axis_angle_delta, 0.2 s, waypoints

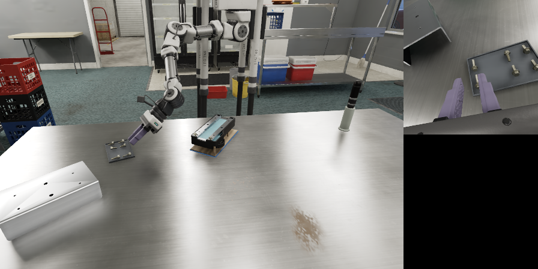R 770 -512 70, 30 -74 -60, -95 -30 -10, 24. Base. Camera 1597 -342 520, -88 10 -47, 12 99 -1

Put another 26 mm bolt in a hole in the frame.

position: 0.2 -0.9 -2.8; rotation: -0.61 0.72 0.33 6.0
